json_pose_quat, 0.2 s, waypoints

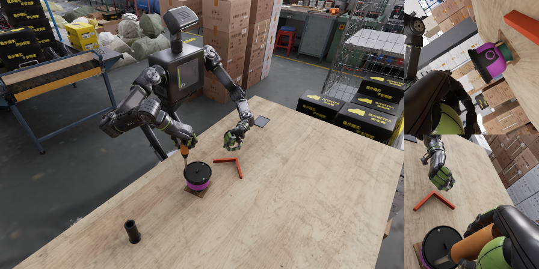R 447 -376 273, 1 3 -100, 65 76 3, 28, tips 14 24 124, 24 67 125, 6 67 125, -10 43 56, -21 41 51. L 539 -148 140, 70 -70 -14, 71 70 -2, 0, tips 18 -39 105, 19 -51 107, 7 -45 64, -10 -42 57, -22 -41 52. Base. Camera 950 -818 884, -52 57 -64, 74 67 -1
{"right": {"position": [0.447, -0.376, 0.273], "rotation": [0.001, -0.344, -0.939, -0.016], "gripper": 0.028, "thumb": [0.014, 0.024, 0.124], "index": [0.024, 0.067, 0.125], "middle": [0.006, 0.067, 0.125], "ring": [-0.010, 0.043, 0.056], "little": [-0.021, 0.041, 0.051]}, "left": {"position": [0.539, -0.148, 0.140], "rotation": [0.601, 0.285, 0.700, -0.259], "gripper": 0.000, "thumb": [0.018, -0.039, 0.105], "index": [0.019, -0.051, 0.107], "middle": [0.007, -0.045, 0.064], "ring": [-0.010, -0.042, 0.057], "little": [-0.022, -0.041, 0.052]}, "base": [0.000, 0.000, 0.000]}

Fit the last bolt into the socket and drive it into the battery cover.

{"right": {"position": [0.446, -0.376, 0.273], "gripper": 0.014, "thumb": [0.017, 0.045, 0.118], "index": [0.021, 0.055, 0.122], "middle": [0.006, 0.058, 0.122], "little": [-0.021, 0.041, 0.052]}, "left": {"position": [0.539, -0.147, 0.141], "rotation": [0.599, 0.286, 0.701, -0.261], "thumb": [0.019, -0.041, 0.104], "index": [0.019, -0.049, 0.106], "little": [-0.021, -0.041, 0.052]}}
